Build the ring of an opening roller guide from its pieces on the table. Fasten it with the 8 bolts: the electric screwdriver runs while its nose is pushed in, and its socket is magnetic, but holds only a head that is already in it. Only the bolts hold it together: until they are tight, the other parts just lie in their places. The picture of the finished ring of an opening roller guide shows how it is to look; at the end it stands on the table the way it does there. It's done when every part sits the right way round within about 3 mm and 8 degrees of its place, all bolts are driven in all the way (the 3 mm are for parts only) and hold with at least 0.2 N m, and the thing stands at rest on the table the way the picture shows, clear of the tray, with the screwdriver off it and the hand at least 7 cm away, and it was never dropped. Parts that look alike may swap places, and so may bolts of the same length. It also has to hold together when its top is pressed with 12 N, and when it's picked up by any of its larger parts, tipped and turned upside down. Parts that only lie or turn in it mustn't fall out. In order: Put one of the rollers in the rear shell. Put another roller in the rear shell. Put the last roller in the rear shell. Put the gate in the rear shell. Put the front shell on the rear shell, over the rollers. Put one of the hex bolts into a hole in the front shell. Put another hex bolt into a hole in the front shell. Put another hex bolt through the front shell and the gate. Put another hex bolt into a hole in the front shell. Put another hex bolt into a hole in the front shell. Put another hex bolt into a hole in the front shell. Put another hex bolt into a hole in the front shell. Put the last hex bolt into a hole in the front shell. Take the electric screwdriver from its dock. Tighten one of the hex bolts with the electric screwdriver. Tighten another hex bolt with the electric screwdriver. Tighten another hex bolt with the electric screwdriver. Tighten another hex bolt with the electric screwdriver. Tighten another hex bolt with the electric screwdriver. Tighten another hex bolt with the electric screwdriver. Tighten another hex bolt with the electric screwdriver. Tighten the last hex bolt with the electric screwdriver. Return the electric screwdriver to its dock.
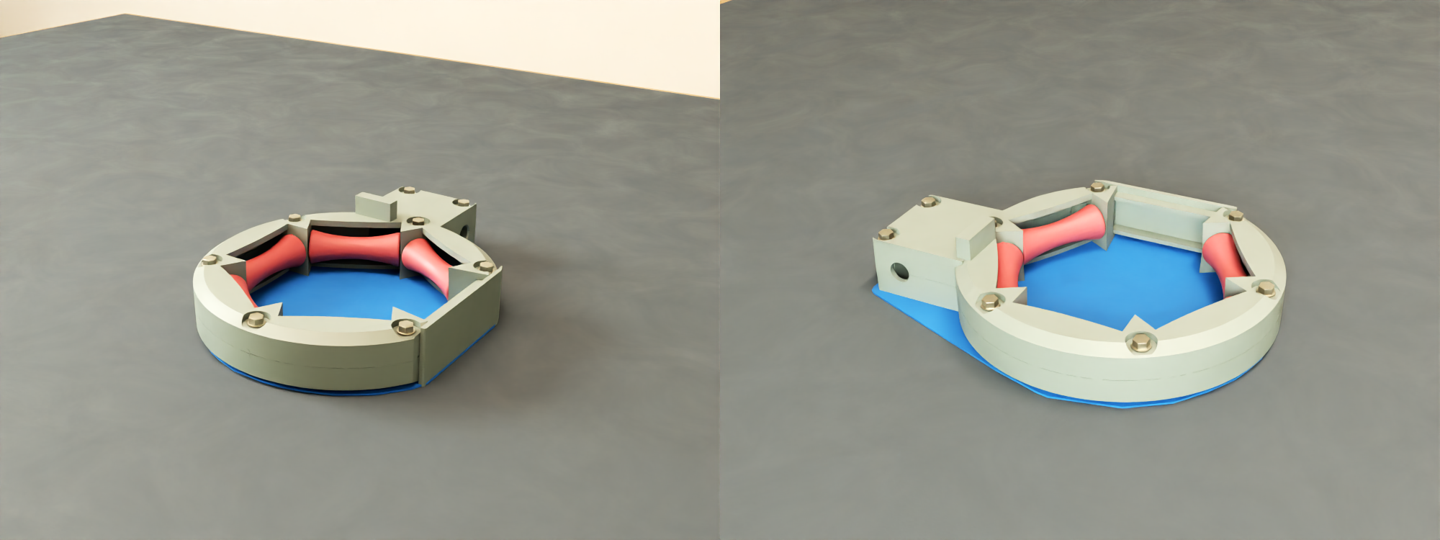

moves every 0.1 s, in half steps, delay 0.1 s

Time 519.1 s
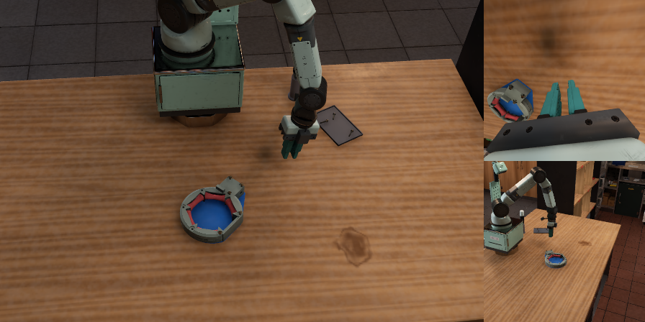C549 R550838555482598491596520521017e529706573

R564500551474524498500
R568498554472524496500
R564498551472524496500
R564500551473524496500
R566502555472524498500
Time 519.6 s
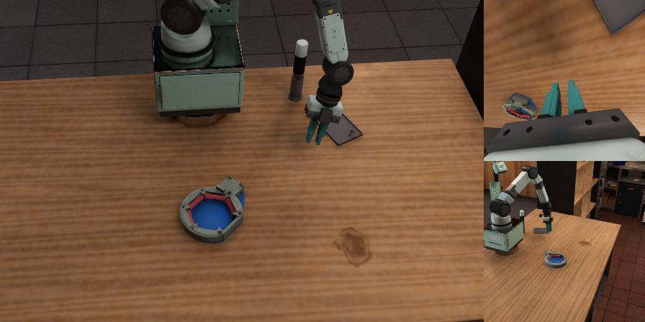C549 R568838569480593471598519493017e547709603

R565502553472524498500
R568500554472524496500
R565500553473524496500e523552572
R568502554473524496500
R563508547472522498500
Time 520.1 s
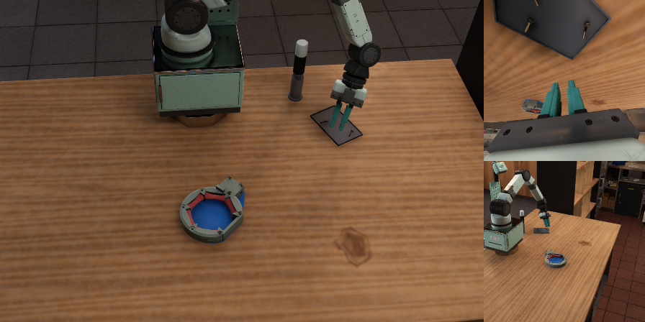C549 R586838583473584453594511467017e555721627

R557520547474522498500
R546532538478520497500
R529542526483514499500
R518546517489508499500
R509538508
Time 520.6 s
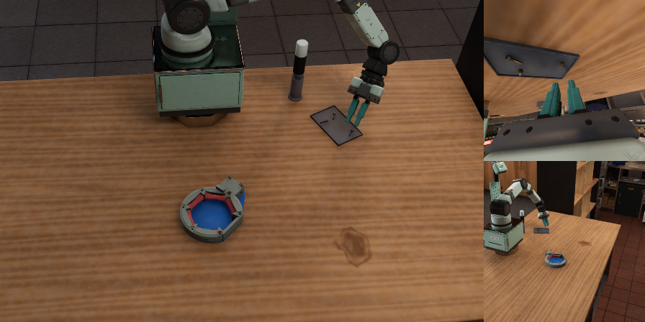C549 R598845594465574442586501450017e561743639

R504526501
R502516499
R499508498
hold
hold
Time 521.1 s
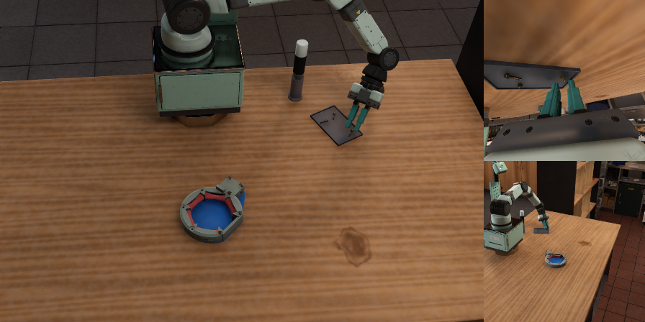C549 R599851594465573442586500449017e562750639

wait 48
R500502500
R500506500500498500500
R500510500
R501510502
R500510500
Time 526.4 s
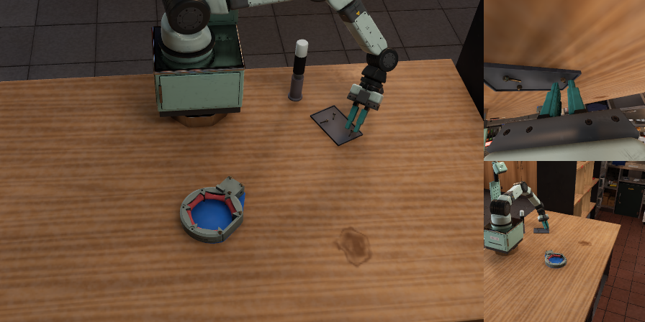C549 R599852594466573441587500450017e562751639

R500508500
R500506500
R500506500
hold
R500500500
hold
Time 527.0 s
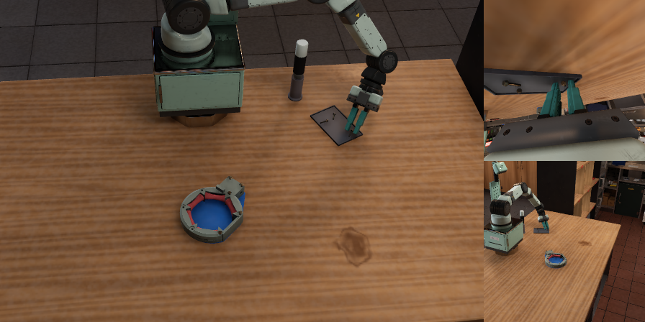C549 R599853594466573441587500450017e563752639

hold
hold
hold
hold
R499500498500500500483
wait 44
R500496500
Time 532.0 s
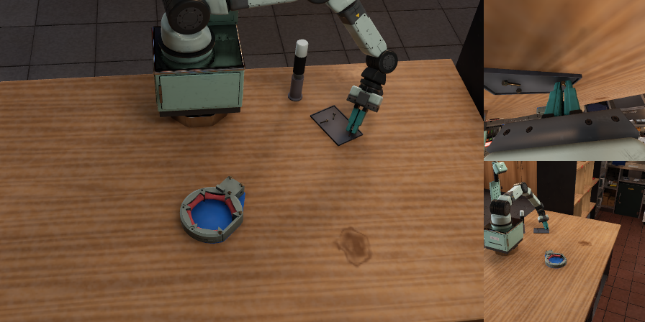C549 R599854594466573441587500450008e563752639

R498488501
R492474494501500497500
R485458486507500496500
R473450473513500494500
R456448459518500492500
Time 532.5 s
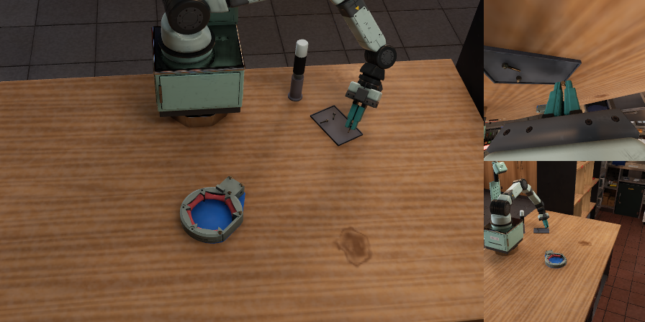C549 R597847592468576444587500450008e561745639

R442456449520500490500
R434470443522500489500
R431484440524500488500
R428490437524500488500
R428496439524500488500
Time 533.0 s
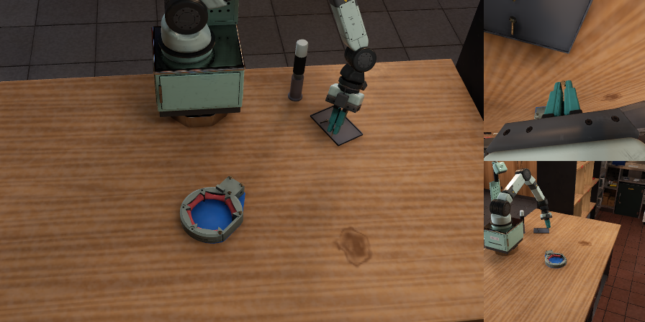C549 R579838577477589461587501451008e555720626

R430502438523500486500
R429502436521500487500
R429500436522500489500
R428498437524500488500
R424498440524500488500
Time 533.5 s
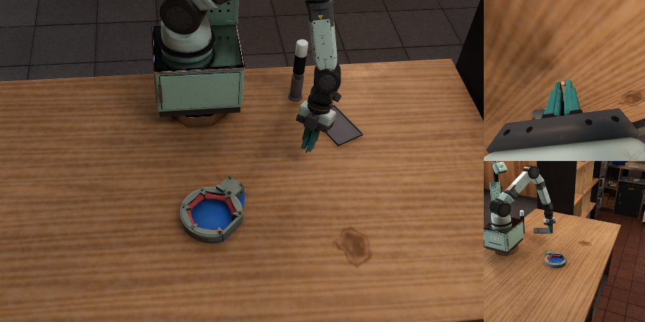C549 R560838560488597480587501451008e545708599

R424498438524500488500
R423496436523500486500
R425496436523500486500
R427498435524500488500e363510384
R428502437524500488500
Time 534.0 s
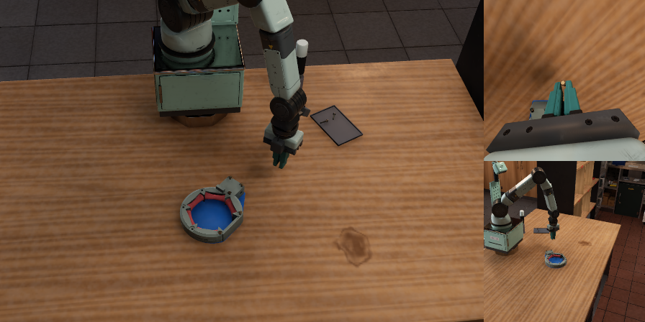C549 R539837543500600502588501452008e518703564

R427502435523502486500
R427502435523502486500
R423500436524500488500
R419500437524500488500
R421500437523500486500
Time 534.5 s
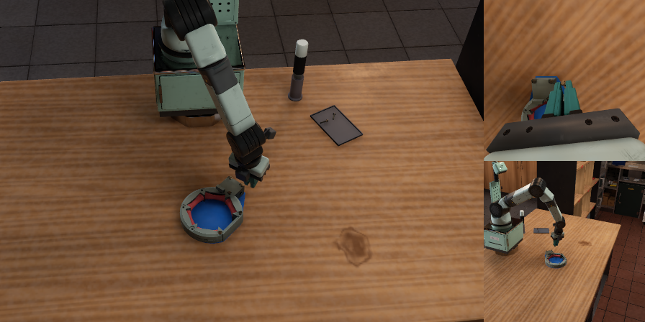C549 R519837526512597523588501452008e482711543

R421500435523500486500
R423500436524500488500
R424500434522500489500
R427500435522500489500
R430502438522498489500e460584479
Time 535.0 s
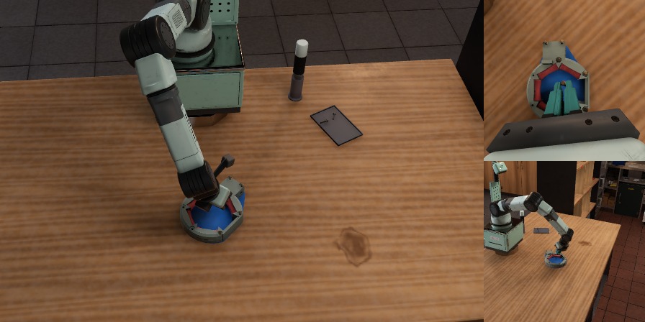C549 R498837509523587543588501452008e458727536

R431504440522500489500
R442510449518500490500
R454522462513500494500
R474530479508500498500
R491530490
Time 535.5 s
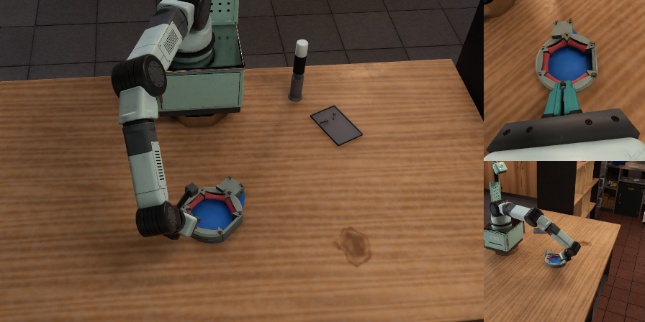C549 R483840496530577556588500452008e452750531

R499524498
R500514500
R500506500
hold
hold
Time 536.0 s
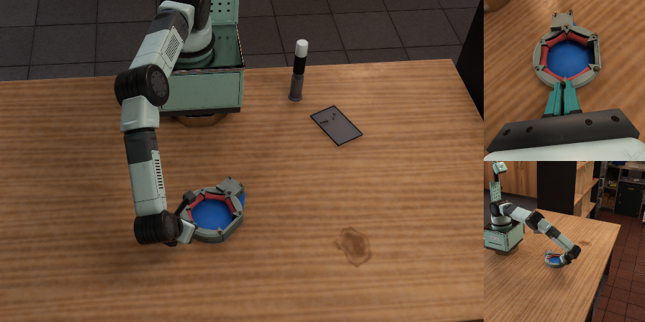C549 R482844495530576557588501452008e453757530

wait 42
R500502500
R500504500
R500506500
R500506500
R500506500
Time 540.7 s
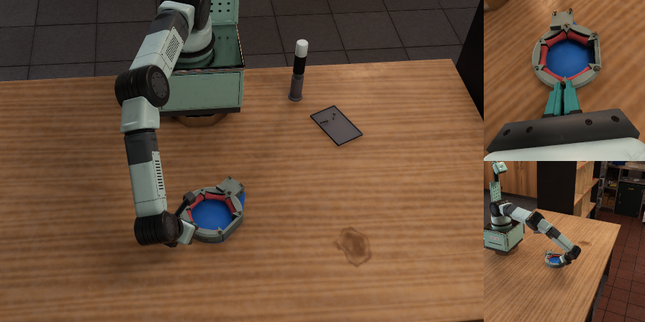C549 R482845495530576557588501452008e454757530

R499506498
R500506500
R500506500
R500506500
R500508500
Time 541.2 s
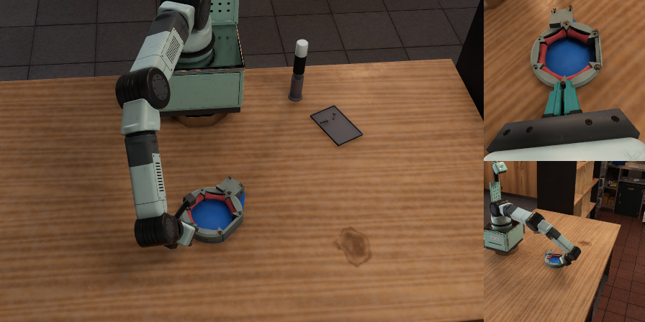C549 R482847495530576557588501452008e454759530

R500508500
hold
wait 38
R500500500500500500514
R500500500500500500507
hold
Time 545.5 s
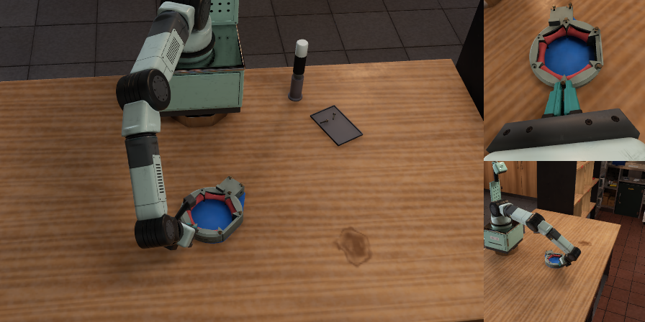C549 R482848495530576557588501452008e454760530

hold
hold
R499496498
R499486496
R507474496498498501500
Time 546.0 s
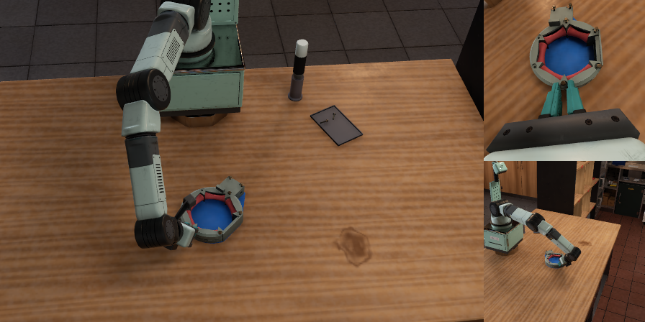C549 R482848495530576557588501452015e454760530

R520464496494498502500
R522470495494500502500e497466503
R510486497e489492504
R502498499e482508504
R513494502496498501505
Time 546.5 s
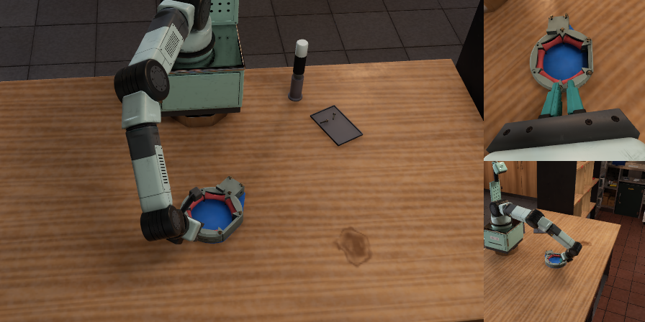C549 R485841494529579555588500453015e454753530

R543486509487498504500
R572480521479498507500
R580486540476496510497
R580494554474496510500
R574498561473498508500
